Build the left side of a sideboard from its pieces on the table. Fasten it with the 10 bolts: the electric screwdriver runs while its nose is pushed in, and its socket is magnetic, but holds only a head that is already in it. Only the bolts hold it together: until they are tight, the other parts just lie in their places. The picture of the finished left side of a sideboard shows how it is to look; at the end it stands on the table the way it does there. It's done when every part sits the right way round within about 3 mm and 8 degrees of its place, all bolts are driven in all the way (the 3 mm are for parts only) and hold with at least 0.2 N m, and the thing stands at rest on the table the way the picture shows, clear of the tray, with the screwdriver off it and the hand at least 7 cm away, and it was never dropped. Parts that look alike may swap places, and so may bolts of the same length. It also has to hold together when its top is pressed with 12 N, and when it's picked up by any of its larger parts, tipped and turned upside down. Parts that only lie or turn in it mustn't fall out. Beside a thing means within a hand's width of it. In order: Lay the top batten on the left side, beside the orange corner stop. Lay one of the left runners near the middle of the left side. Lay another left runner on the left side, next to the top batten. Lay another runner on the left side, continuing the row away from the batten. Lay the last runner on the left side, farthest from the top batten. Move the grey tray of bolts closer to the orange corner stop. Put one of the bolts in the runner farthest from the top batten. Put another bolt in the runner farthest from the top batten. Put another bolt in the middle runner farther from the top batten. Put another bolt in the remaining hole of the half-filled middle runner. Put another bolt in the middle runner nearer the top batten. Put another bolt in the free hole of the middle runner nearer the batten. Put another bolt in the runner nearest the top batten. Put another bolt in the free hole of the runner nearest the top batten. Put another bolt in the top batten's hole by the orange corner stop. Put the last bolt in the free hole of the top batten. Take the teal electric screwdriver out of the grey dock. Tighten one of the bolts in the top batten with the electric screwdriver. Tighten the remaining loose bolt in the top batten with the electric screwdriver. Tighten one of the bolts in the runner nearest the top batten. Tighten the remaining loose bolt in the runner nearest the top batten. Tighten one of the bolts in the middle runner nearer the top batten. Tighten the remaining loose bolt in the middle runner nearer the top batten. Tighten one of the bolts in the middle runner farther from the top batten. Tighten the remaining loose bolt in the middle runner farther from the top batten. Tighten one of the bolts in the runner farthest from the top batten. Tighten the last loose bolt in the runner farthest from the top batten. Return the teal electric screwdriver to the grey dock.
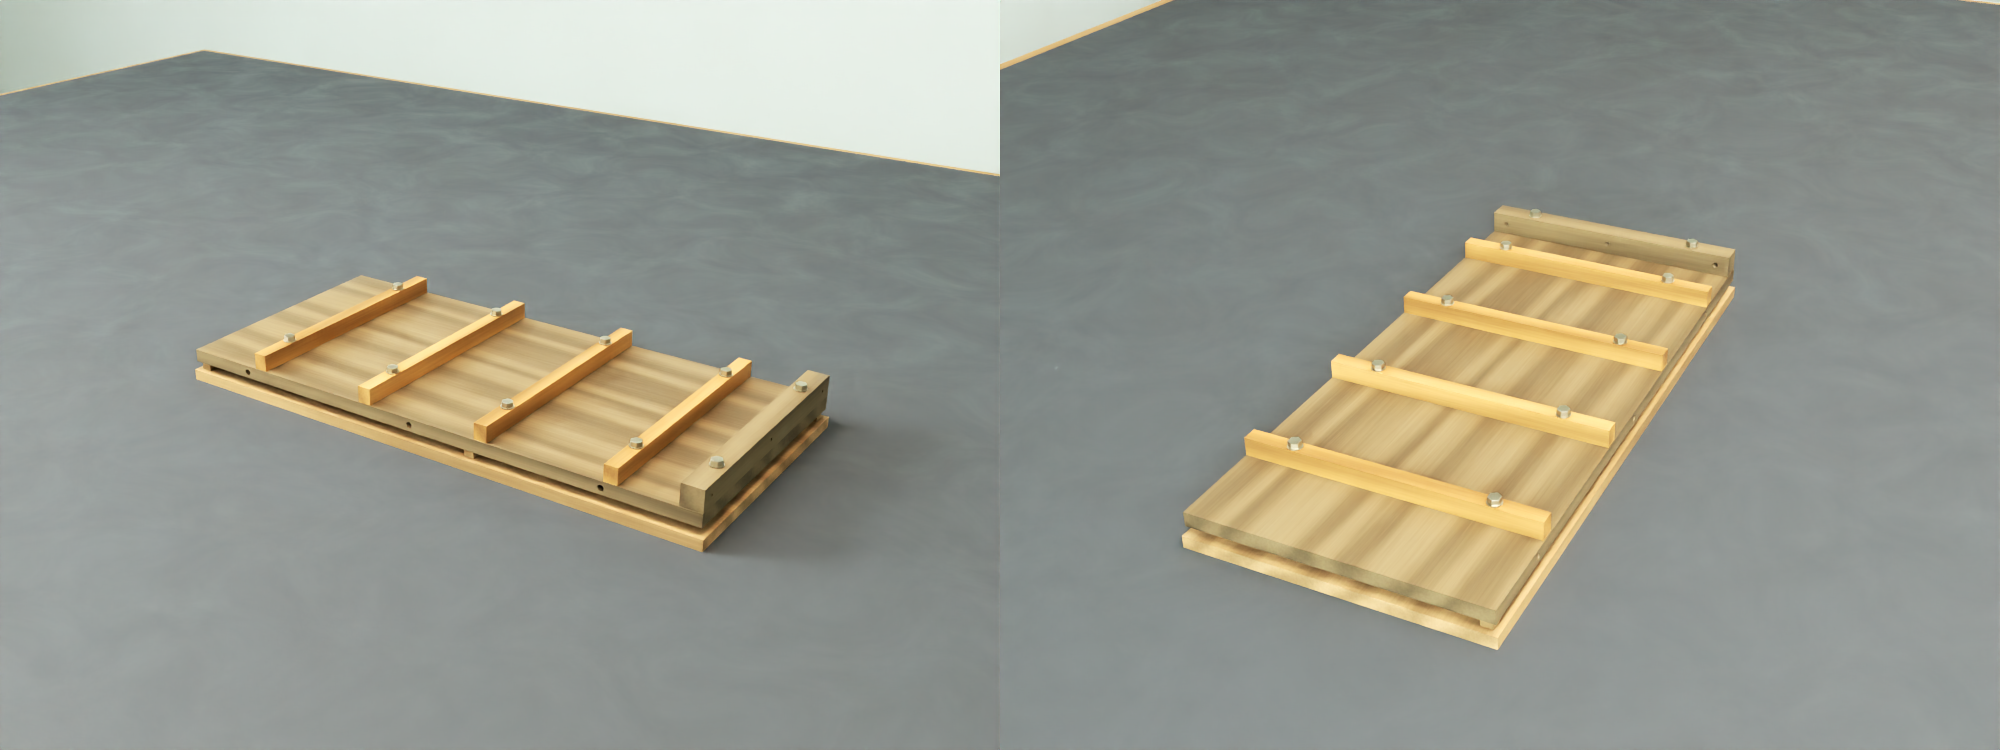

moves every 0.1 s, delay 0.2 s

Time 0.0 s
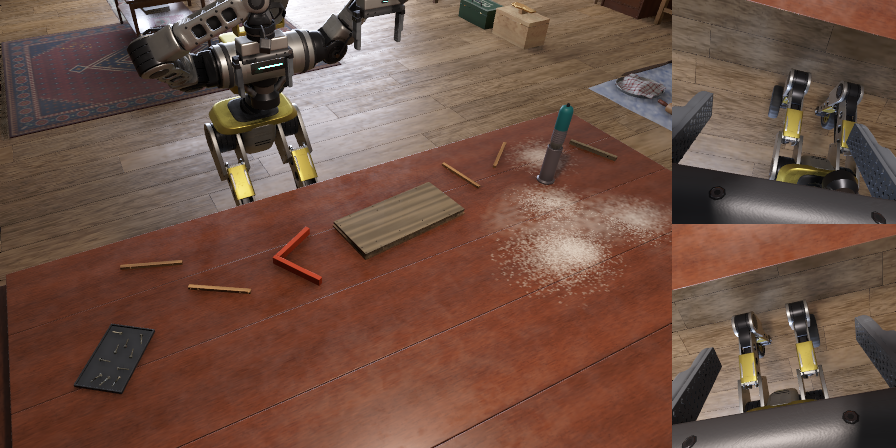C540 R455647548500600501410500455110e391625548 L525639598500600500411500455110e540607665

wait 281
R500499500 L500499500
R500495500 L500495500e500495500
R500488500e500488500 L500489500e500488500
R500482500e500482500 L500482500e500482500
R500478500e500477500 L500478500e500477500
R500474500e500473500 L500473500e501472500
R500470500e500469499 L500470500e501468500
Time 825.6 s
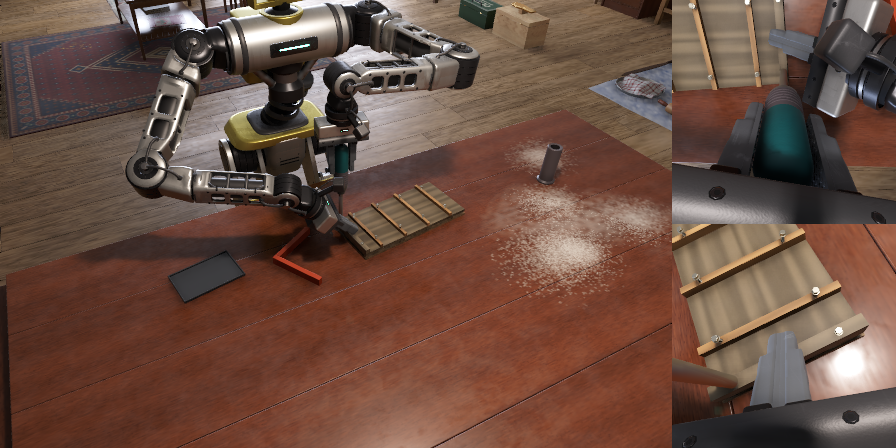C540 R508711494568570521530500405000e400662483 L500674503500600500403500474034e565626534

hold
hold
hold
hold
L500506500
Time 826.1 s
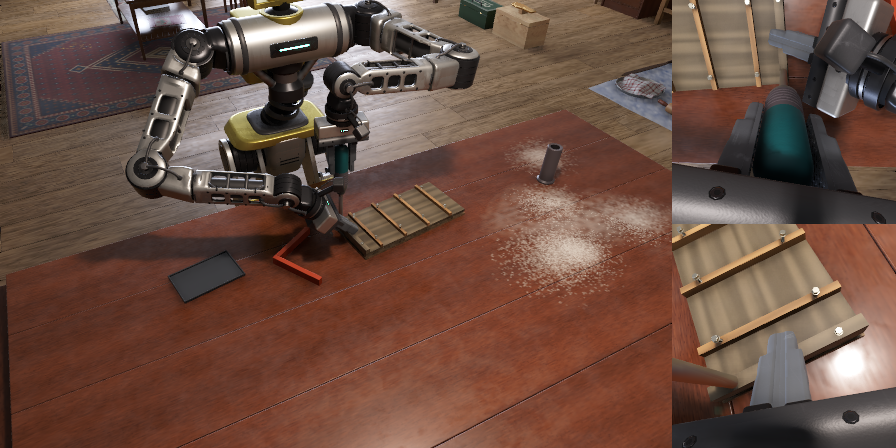C540 R508711494568570521530500405000e400662483 L500674503500600500403500474034e565627534

hold
L500505500
hold
hold
hold
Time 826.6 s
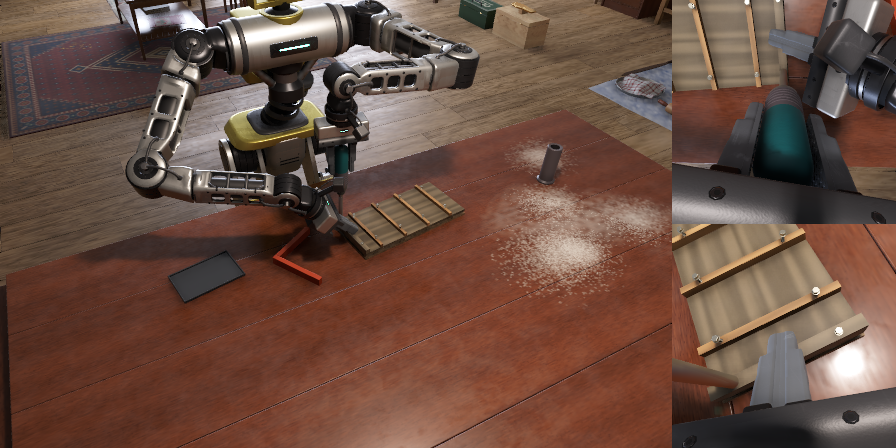C540 R508711494568570521530500405000e400662483 L500674503500600500403500474034e565627534

L500505500
hold
L500506500
hold
hold
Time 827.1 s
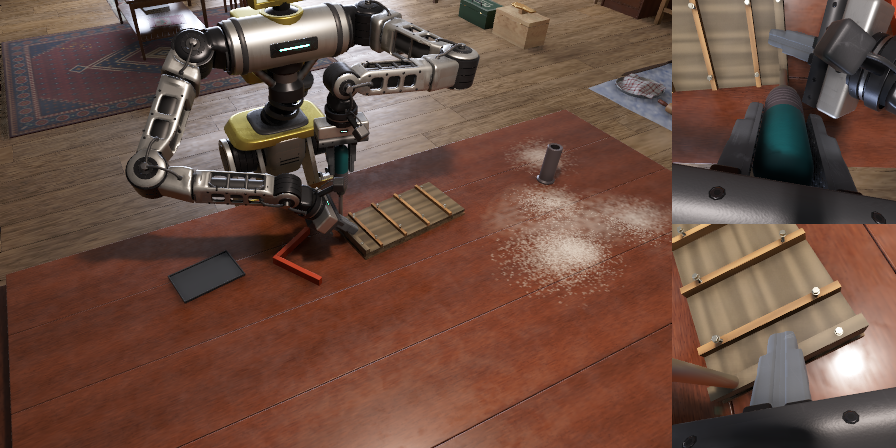C540 R508711494568570521530500405000e400662483 L500674503500600500403500474034e565627534

hold
hold
hold
hold
hold
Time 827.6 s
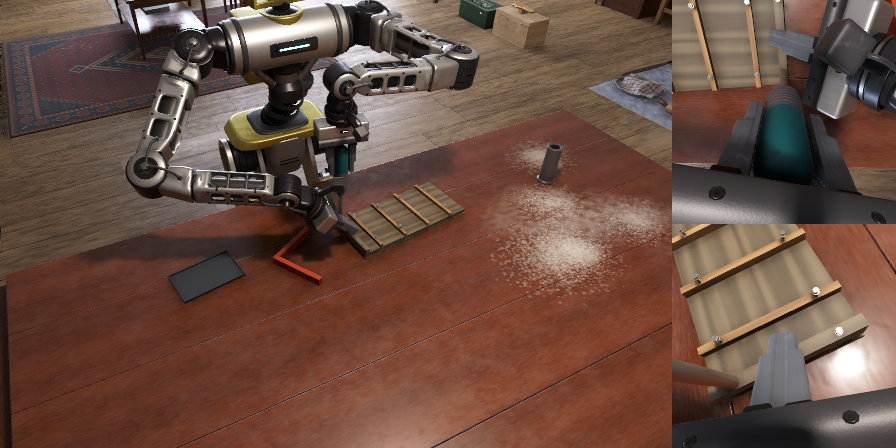C540 R508711494568570521530500405000e400662483 L500675503500600500403500474034e564627534

hold
hold
L501505500500501500500
hold
hold
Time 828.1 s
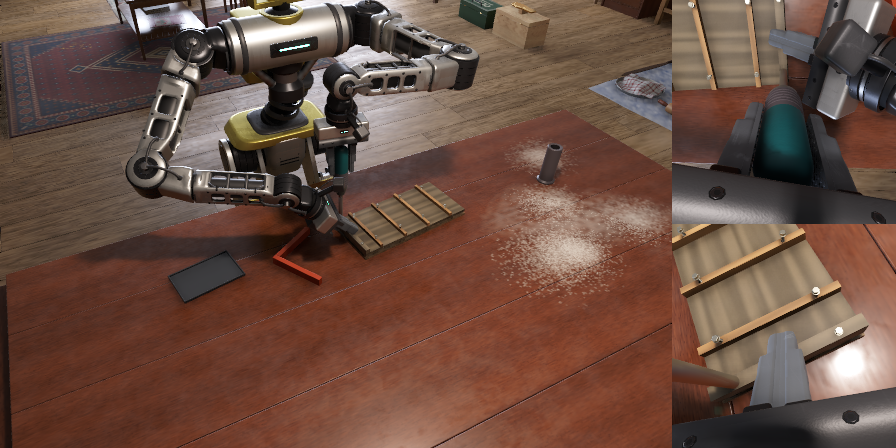C540 R508711494568570521530500405000e400662483 L500675503500600500404500473034e564627534

L500505500
hold
Le484569501
hold
hold
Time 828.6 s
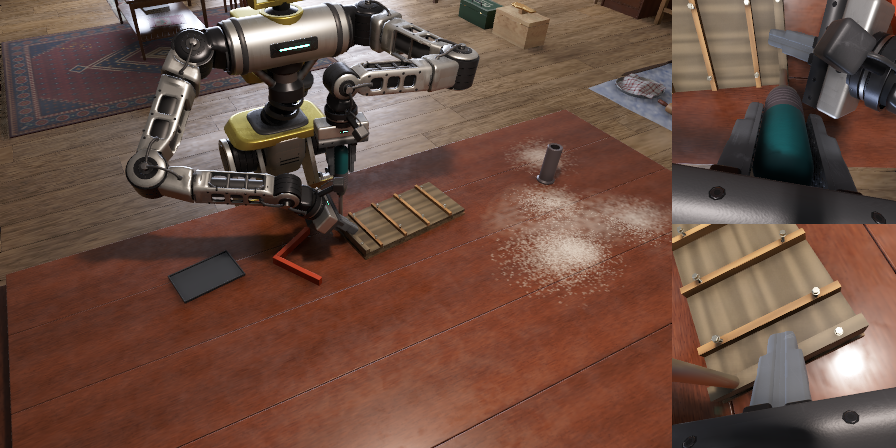C540 R508711494568570521530500405000e400663483 L500674503501600500403501475034e562635534

hold
hold
hold
hold
hold
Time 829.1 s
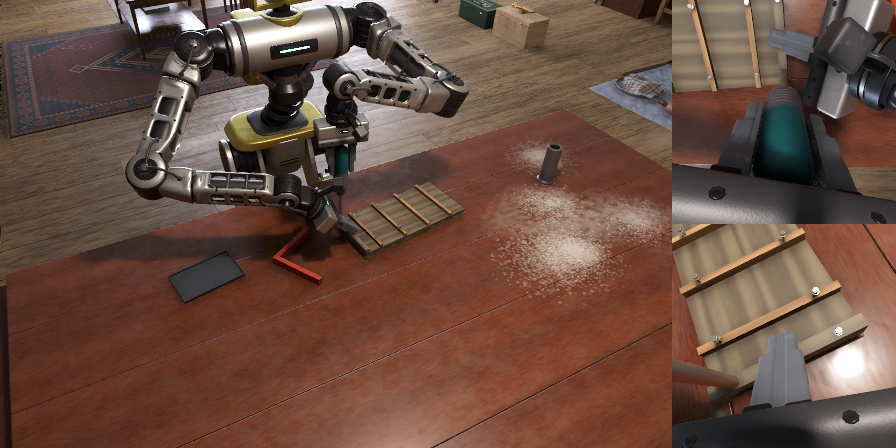C540 R508711494569570521530500405000e399663483 L500675503500600500403500475034e560644534

hold
hold
hold
hold
hold
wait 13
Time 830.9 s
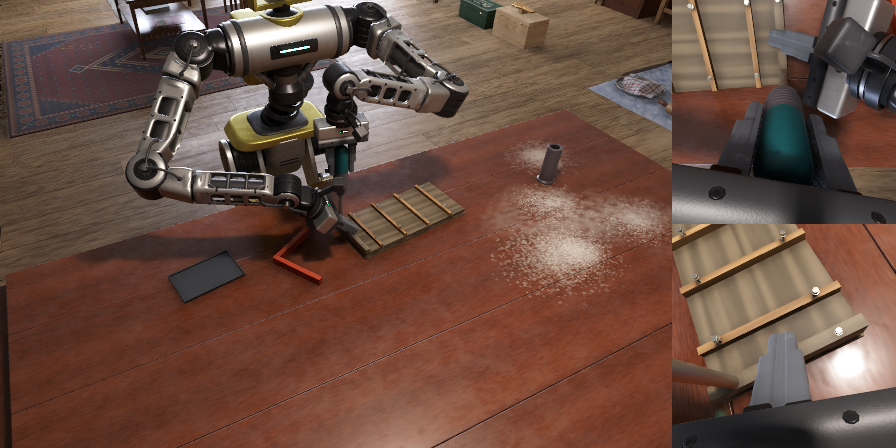C540 R508711494569570521530500405000e399663483 L500675503500600500403500475034e560644534

hold
hold
hold
hold
hold
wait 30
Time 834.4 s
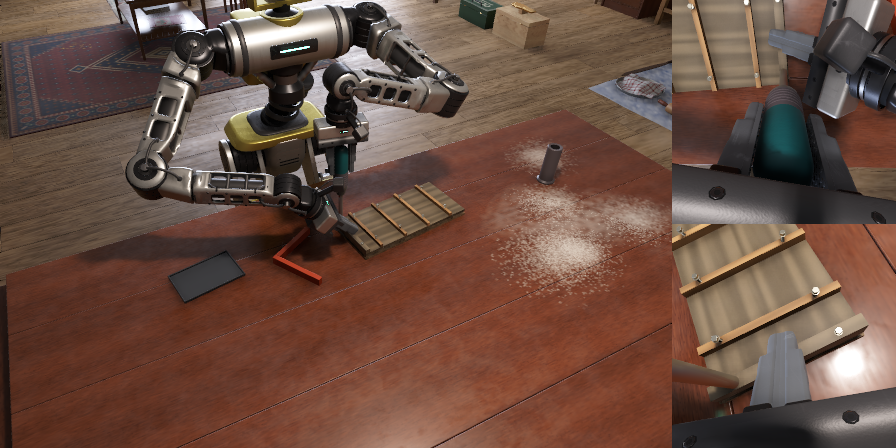C540 R508711494569570521530500405000e399663483 L500675503500600500403500475034e560644534

hold
hold
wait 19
L501504500
L501503500e503496501
L501500500e504491500
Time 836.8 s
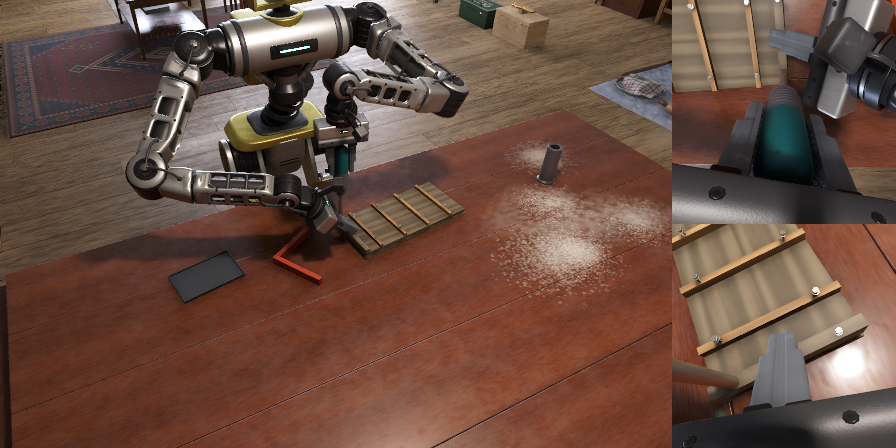C540 R508711494569570521530500405000e399663483 L500675503500600500403500475034e560644534

L500496500e503489499
L501492500e503485499
R498504500 L502488501e505479499
R498501501 L505485502e508476501
R499498501 L509488503e511477505
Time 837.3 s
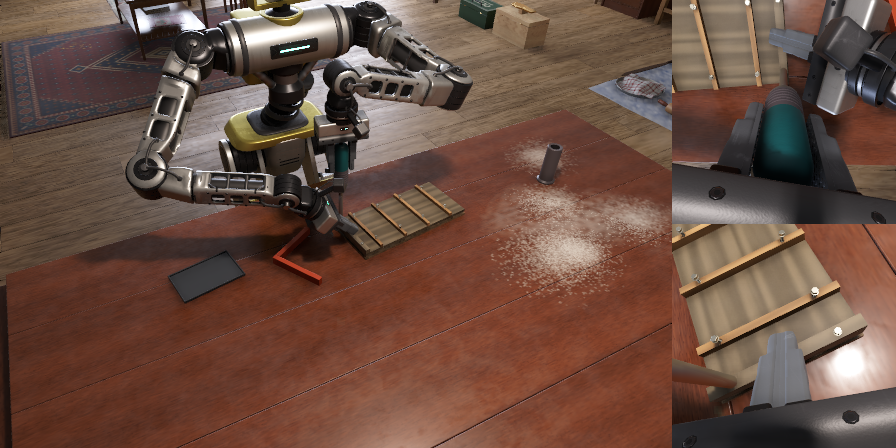C540 R508711494568570521530500405000e399663483 L500671503500600500403500475034e563636534

R505494504 L513492504e514479510
R512490508e511500497 L516495506e516482513
R515494510 L516498506
R515502510 L513500505
R513504507 L507499502
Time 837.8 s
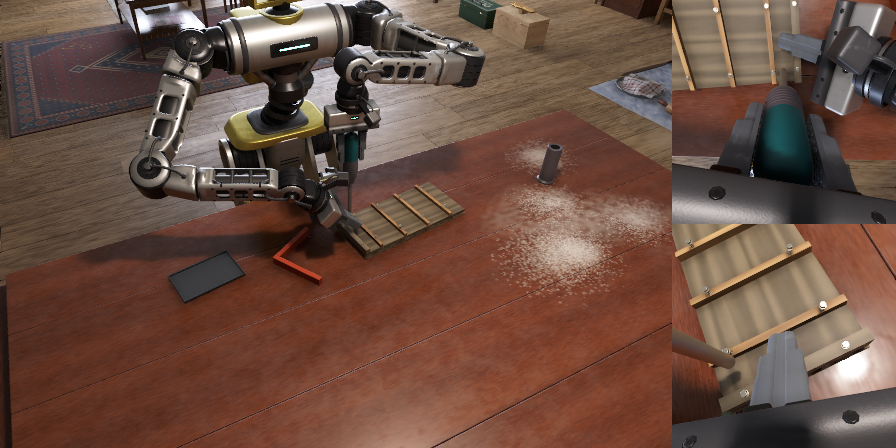C540 R511709496568570521530500405000e402662482 L507668505500600500403500475034e568627537

R508509505
R504509502
R502508501 L500499500
R500506501
R500506500
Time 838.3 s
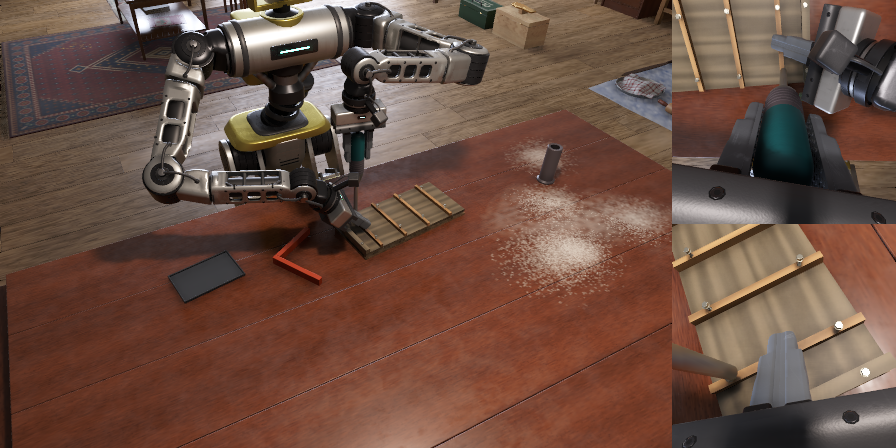C540 R516712499568570521530501405000e407666483 L509668506500600500403500475034e571627540

hold
hold
hold
hold
hold
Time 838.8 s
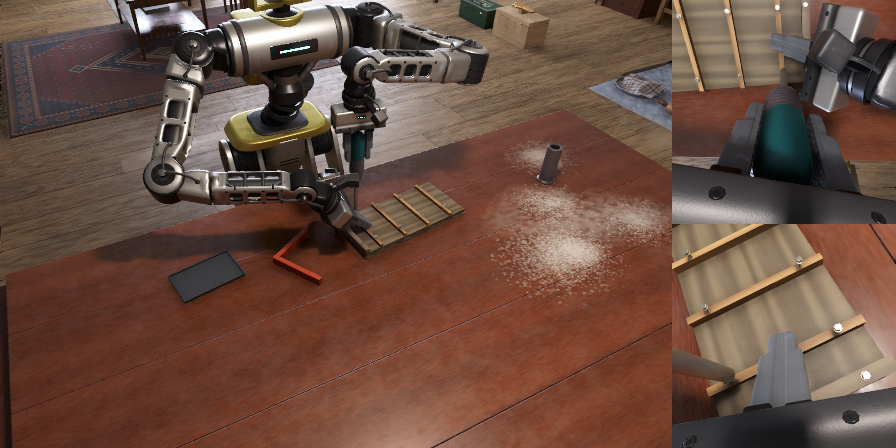C540 R517712499568570521530500405000e408666483 L509668506500600500403500475034e571627540

hold
hold
hold
hold
hold
